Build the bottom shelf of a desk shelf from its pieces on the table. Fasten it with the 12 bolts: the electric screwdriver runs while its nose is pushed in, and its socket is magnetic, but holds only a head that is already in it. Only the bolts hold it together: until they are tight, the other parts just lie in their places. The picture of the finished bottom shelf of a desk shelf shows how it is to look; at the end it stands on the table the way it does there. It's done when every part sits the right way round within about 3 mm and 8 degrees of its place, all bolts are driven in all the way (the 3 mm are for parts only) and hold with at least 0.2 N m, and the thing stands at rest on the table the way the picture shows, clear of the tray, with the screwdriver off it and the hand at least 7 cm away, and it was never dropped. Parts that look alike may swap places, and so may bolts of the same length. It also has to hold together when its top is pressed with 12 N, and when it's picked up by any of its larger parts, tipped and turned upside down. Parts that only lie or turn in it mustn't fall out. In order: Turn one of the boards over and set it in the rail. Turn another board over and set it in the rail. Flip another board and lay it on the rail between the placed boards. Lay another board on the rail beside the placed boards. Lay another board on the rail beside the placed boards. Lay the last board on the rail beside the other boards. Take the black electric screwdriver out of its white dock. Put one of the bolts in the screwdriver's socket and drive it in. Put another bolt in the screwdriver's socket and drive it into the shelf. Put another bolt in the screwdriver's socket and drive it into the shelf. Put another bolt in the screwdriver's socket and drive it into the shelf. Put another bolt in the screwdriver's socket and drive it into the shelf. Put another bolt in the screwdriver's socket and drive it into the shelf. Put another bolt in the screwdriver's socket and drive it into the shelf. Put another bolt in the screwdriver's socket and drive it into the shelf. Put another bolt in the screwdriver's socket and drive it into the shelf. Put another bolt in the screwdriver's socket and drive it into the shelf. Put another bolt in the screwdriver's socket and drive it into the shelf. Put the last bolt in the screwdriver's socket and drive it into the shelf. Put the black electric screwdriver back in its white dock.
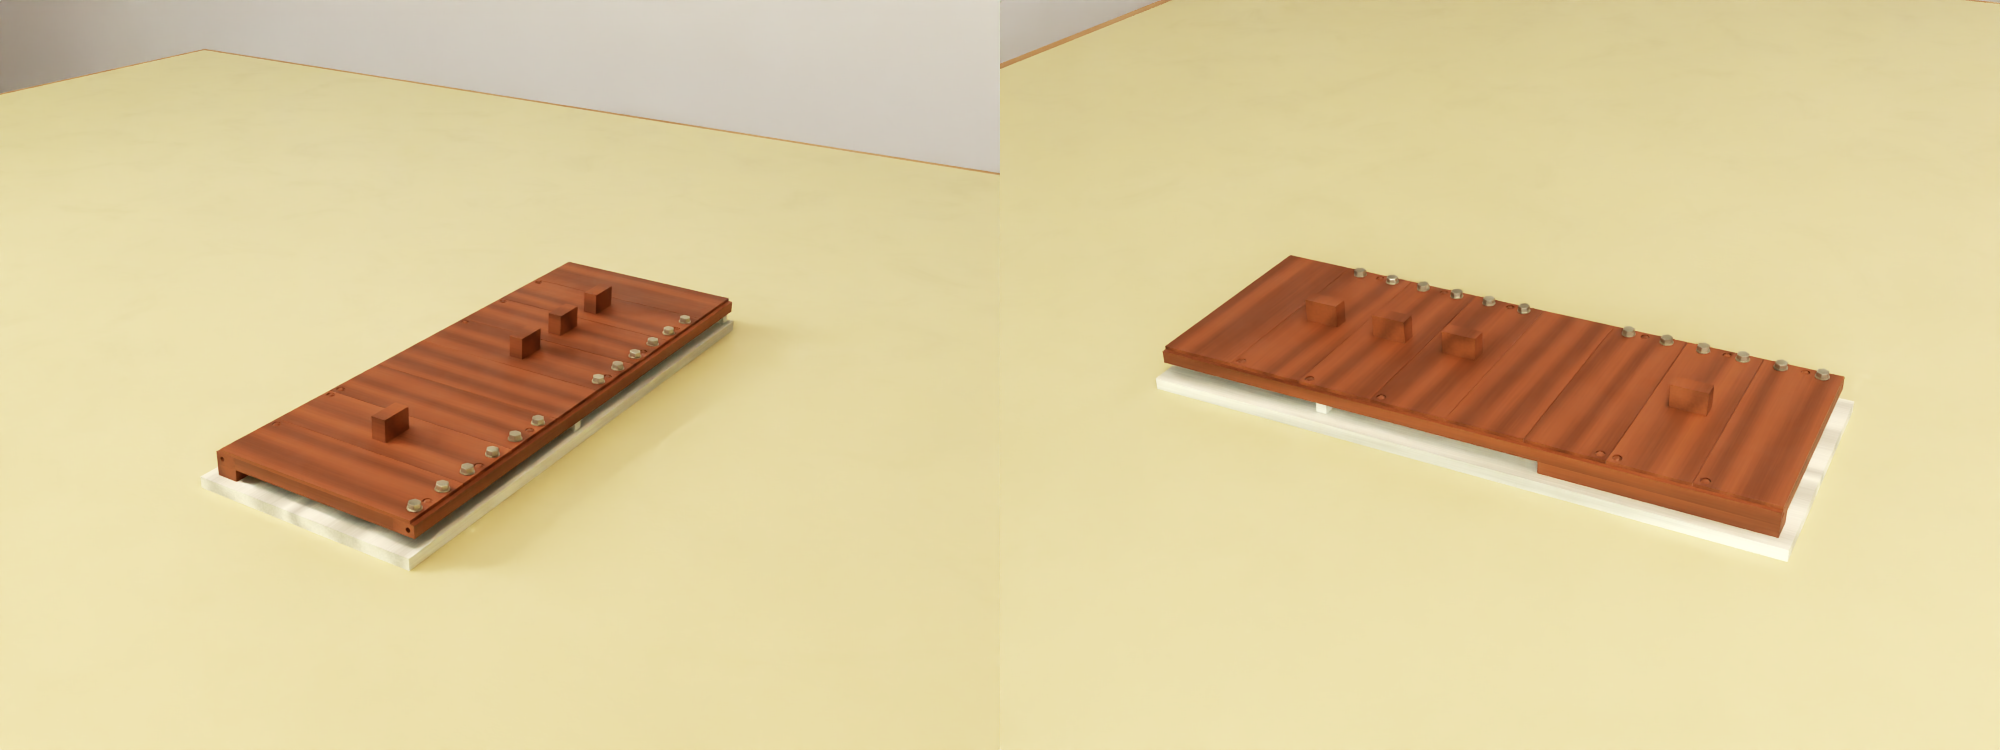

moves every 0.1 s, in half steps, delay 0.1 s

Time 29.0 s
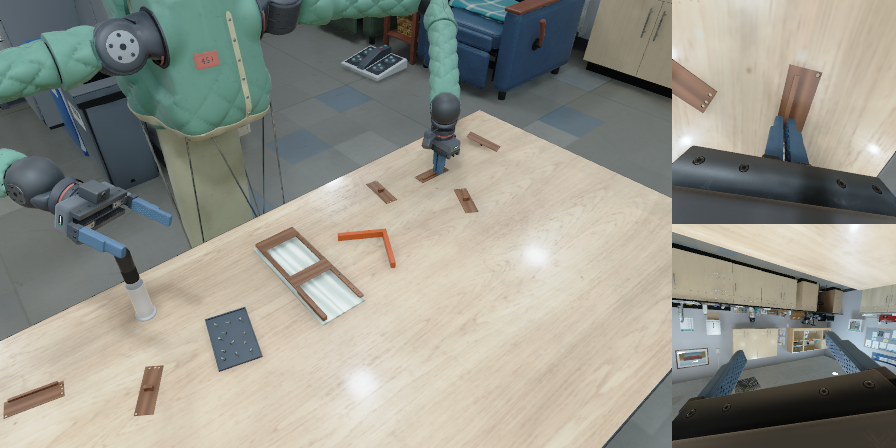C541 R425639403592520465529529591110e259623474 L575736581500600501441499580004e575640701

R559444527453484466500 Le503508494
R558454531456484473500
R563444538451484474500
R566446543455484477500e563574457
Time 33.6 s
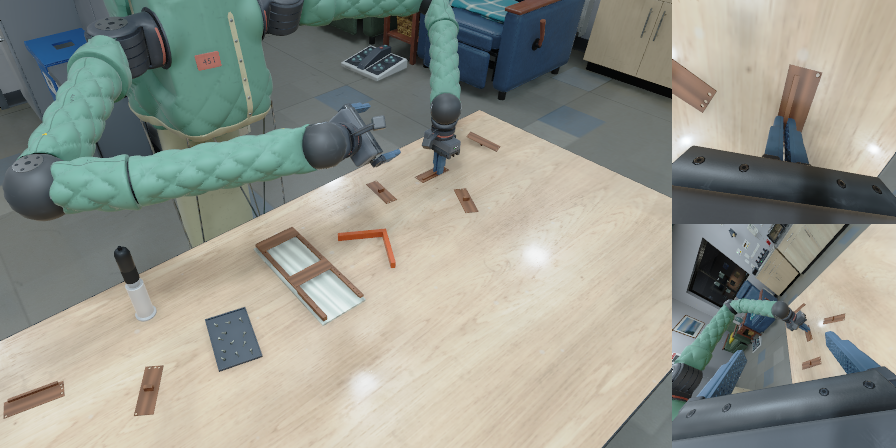C541 R524648494556531577552559438110e368634431 L575736581500600501441499580004e575640701

R522494526504502501460 L498454500500498500500
R533496535508502503460e550504506 L498432500498492502500
R538498542510502503467 L498418498495482505500
R538500544512504504500 L497416495488464512500
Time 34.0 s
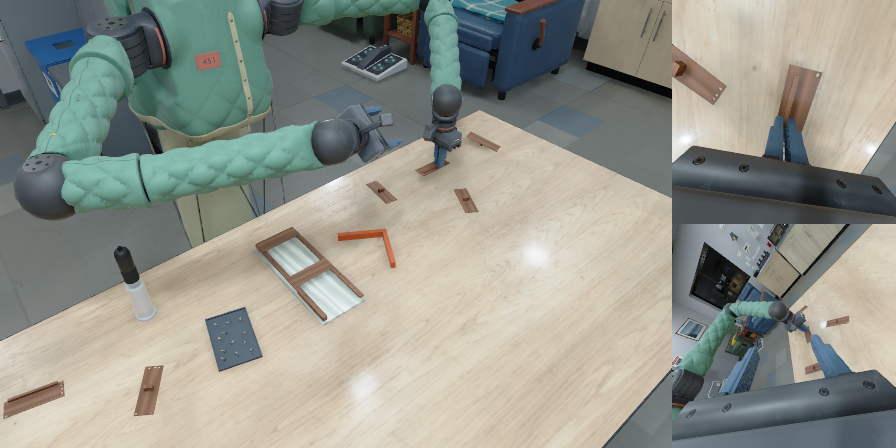C541 R528647498556530577551561439072e374634431 L575730581500600501440499580004e574637703

R532502541512504504500 L492424497485450516500
R525502534508502503500 L493436495485444520500
R520504529506502503500 L493444493484442522500
R515504522504502501500 L493448491486444524500
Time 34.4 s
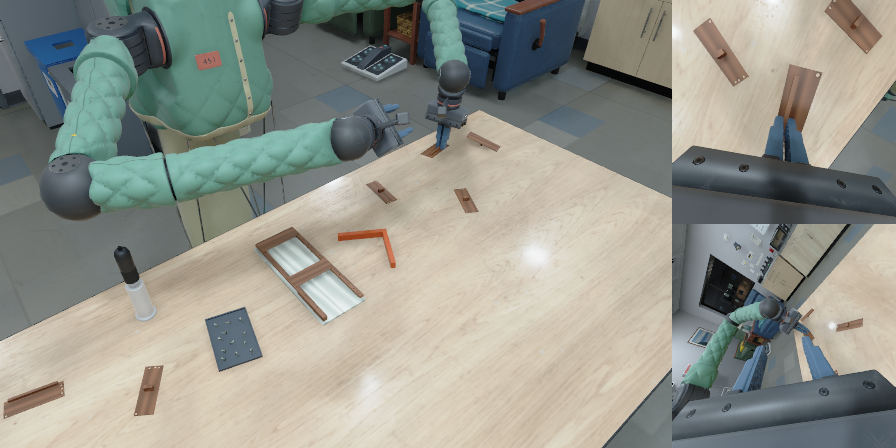C541 R536648507557525578548567443050e383636433 L574713580492599491419499559004e571632710

R507502517 L491450491488446526500
L490450488490446529500
R498498502 L490448486491444529500
L490450484493446531500
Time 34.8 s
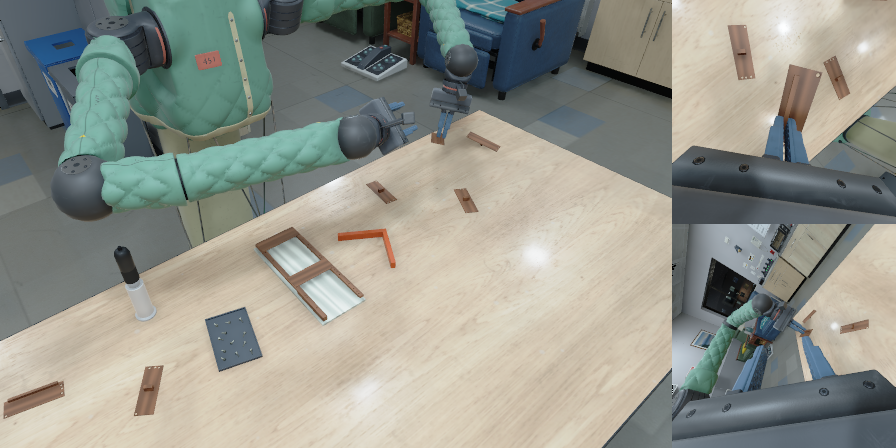C541 R539649512557524578547569445050e386637433 L573701578479594474403483517004e567629717

L490450484493448533500
L489450482495450536500
L487450480496452538500
L485452478498452540500
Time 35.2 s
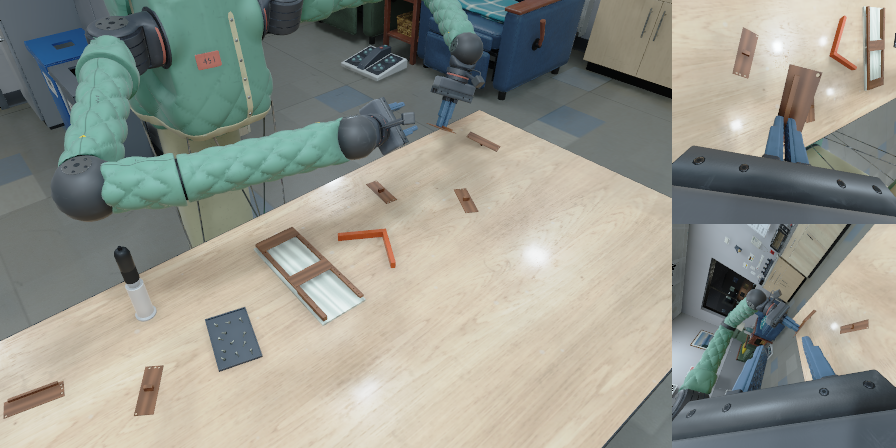C541 R539649512557524578547569445050e386638433 L572691574470586460411459480004e564627720

L486452476500452542500
L486454474500456542500
L484456471501458545500
L484456469503460547500
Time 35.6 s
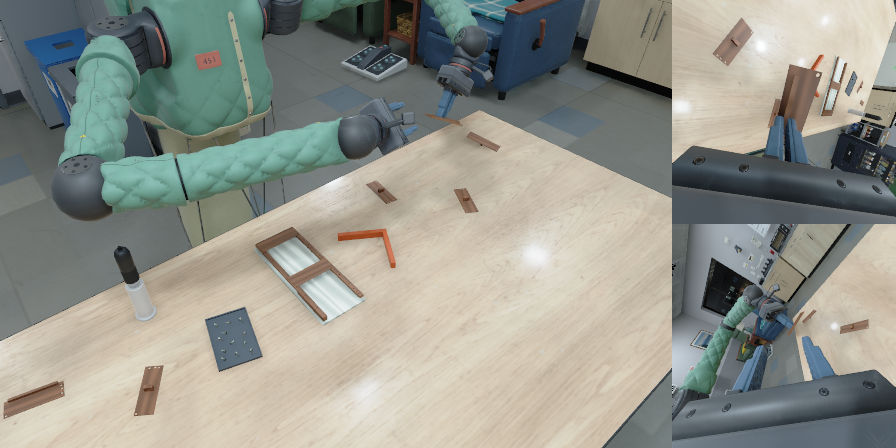C541 R539649511557524578547569444050e386638433 L570682569461575447440436453004e564627721

L483456467505460549500
L483460467505462549500
L483462467505464549500
L481462467506468552500
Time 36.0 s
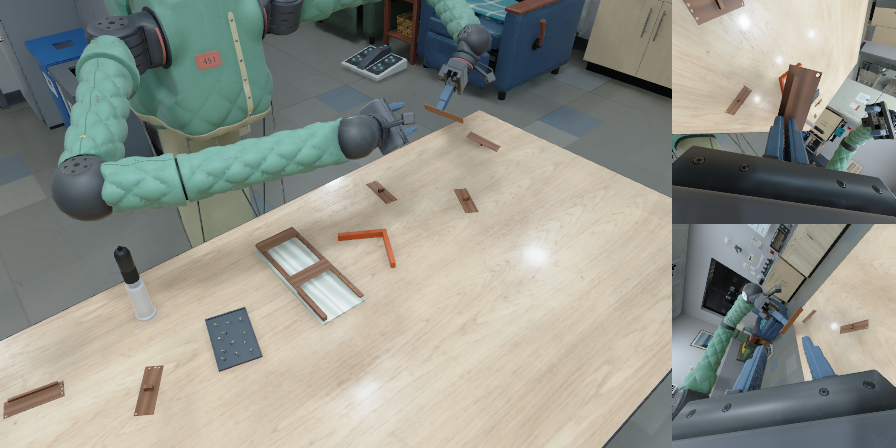C541 R539649511557524578547569444050e386638433 L567674563454564438477424439004e564627720

L481464465508470552500
L481464463508472554500
L480466460510474556500
L480468460510476556500
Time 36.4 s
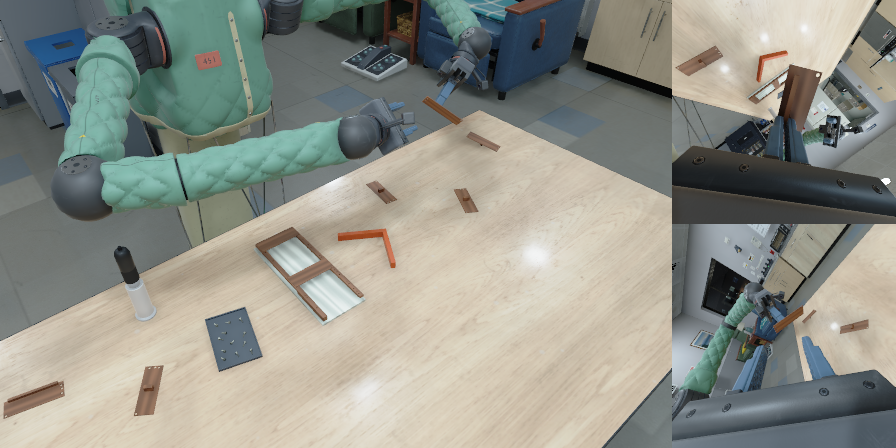C541 R539649511557524578547569444050e386638433 L564667555448548430522428434004e566628717

L480470460509478558500
L480472460512480556500
L480472460512484556500e522512463
L480472458511486560500
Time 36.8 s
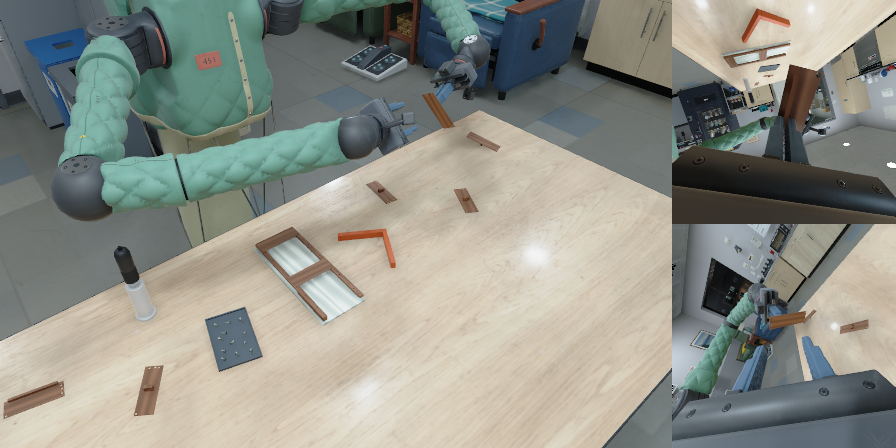C541 R539649511557524578547569444050e386638433 L560661547444531423560452436004e569631713

L484474461511488560500
L482476459513490561500
L482472461513494561500
L480472460513496561500e523520453
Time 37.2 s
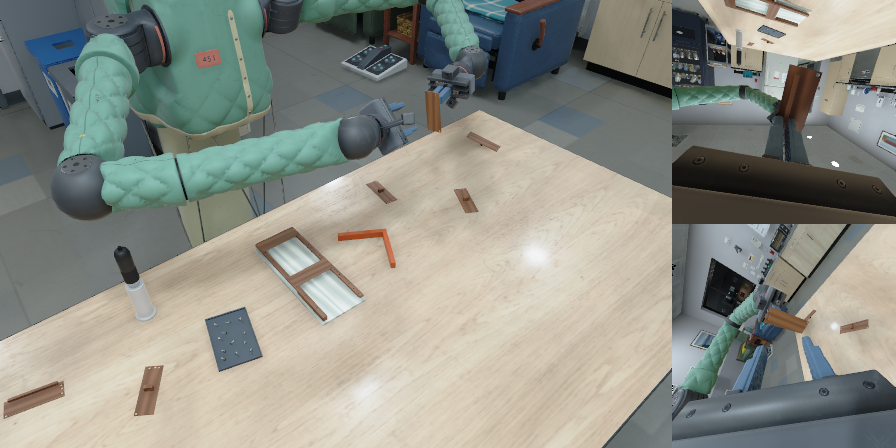C541 R539650511557524578547569445050e386637433 L556656537442511419581495441004e573633706

L482474461513498561500
L480474460513502561500
L480474460513504559500
L479472454512506556500
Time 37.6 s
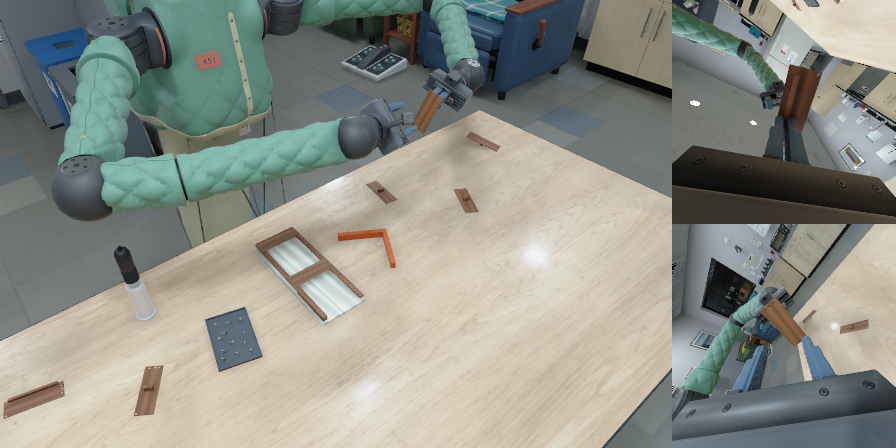C541 R539649511557524578547569444050e386637433 L552650528442492419573538444004e577637698

L477470450511508550500
L479474452507506535500
L482478459505504523500
L484484471502502512500
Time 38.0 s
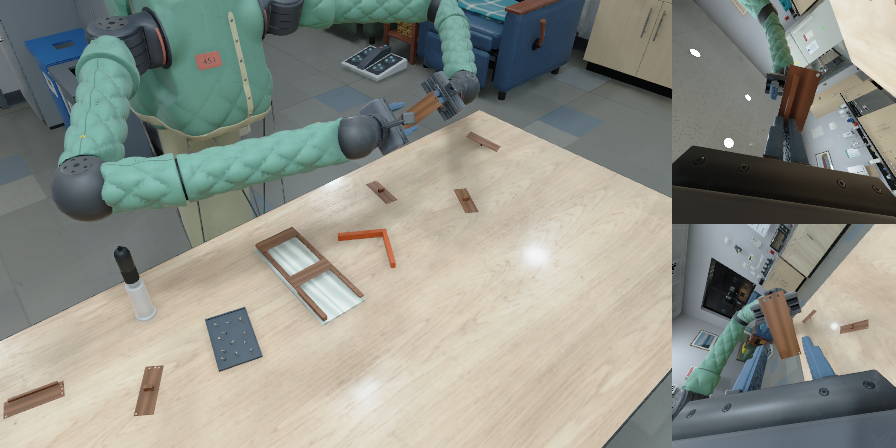C541 R539649511557524578547569445050e386637433 L548645518443478421552565445004e580642687

L487486482
L489492490
hold
hold
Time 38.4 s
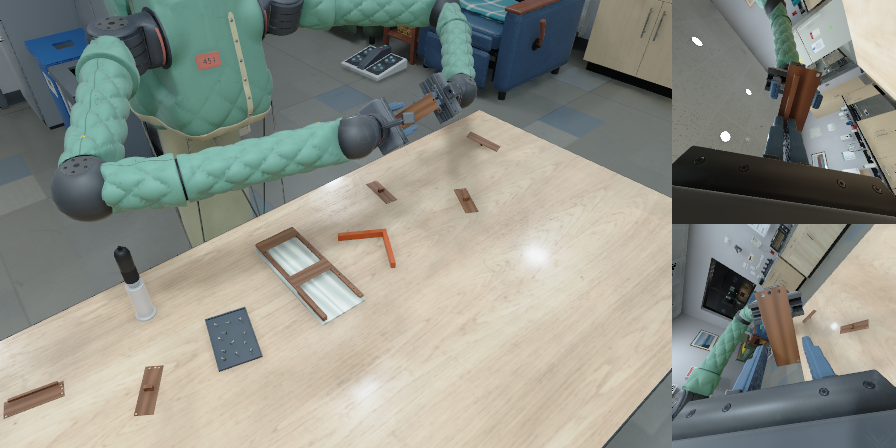C541 R539649512557524578547569444050e386637433 L546643513443476421547569445004e582644683

hold
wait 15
R499496504
R504498511502500500500
R510500514
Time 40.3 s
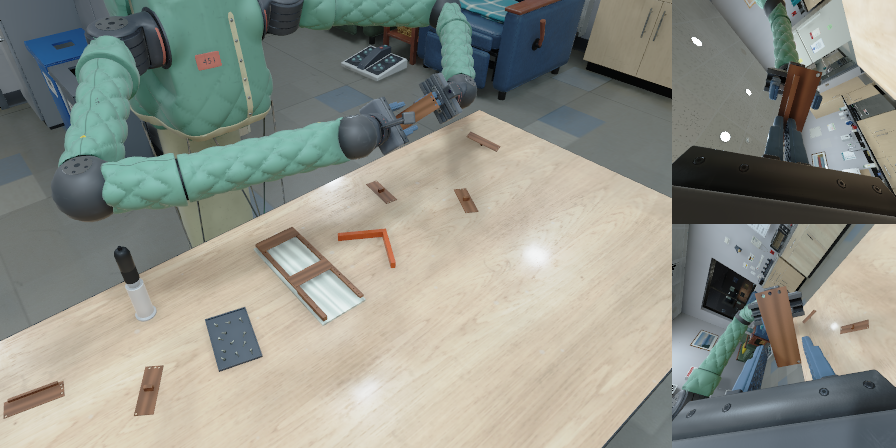C541 R540649512557524578547569445050e386637433 L546643513443476421547569445004e582644683

R508500513
R504498511
hold
hold
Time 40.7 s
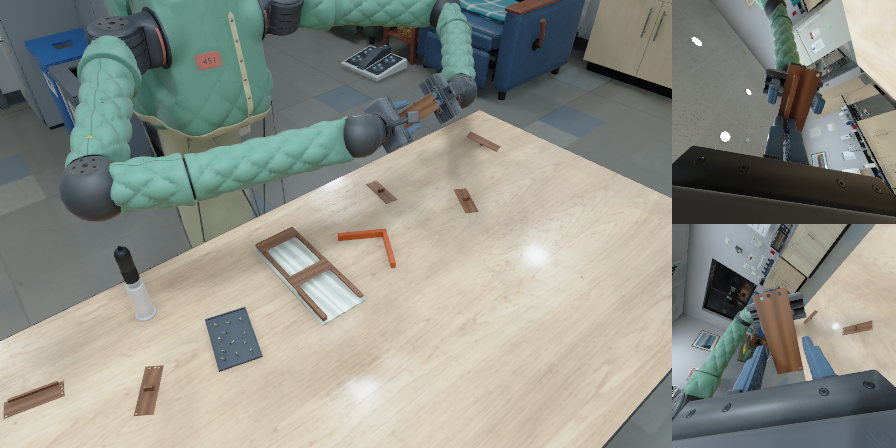C541 R542650514557524579547569445050e389638434 L546643513443476421547569445004e582644682

R496496499500500500485
hold
hold
hold
